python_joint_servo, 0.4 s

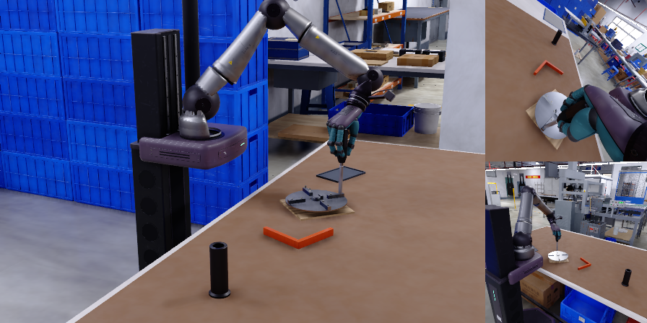R joints -36 41 -22 85 -16 84 138, 502 65 163, 1 -7 -100, -44 -90 6, 19, tips 15 30 123, 23 62 124, 6 67 124, -10 43 56, -22 42 50. Torso joints 635. Base. Camera 1046 -1686 682, -43 86 -29, 90 44 -1
arm.servo_j([-0.628, 0.720, -0.379, 1.482, -0.278, 1.458, 2.415])
arm.gripper.move(0.019)
arm.move_thumb(0.015, 0.030, 0.123)
arm.move_index(0.023, 0.062, 0.124)
arm.move_middle(0.006, 0.067, 0.124)
arm.move_ring(-0.010, 0.043, 0.056)
arm.move_little(-0.022, 0.042, 0.050)
torso.move(0.635)
base.move(0.000, 0.000, 0.000)

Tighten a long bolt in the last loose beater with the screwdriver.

arm.servo_j([-0.631, 0.713, -0.381, 1.483, -0.278, 1.467, 2.413])
arm.gripper.move(0.004)
arm.move_thumb(0.017, 0.058, 0.112)
arm.move_index(0.022, 0.054, 0.121)
arm.move_middle(0.006, 0.050, 0.117)
arm.move_ring(-0.010, 0.042, 0.056)
arm.move_little(-0.021, 0.042, 0.050)
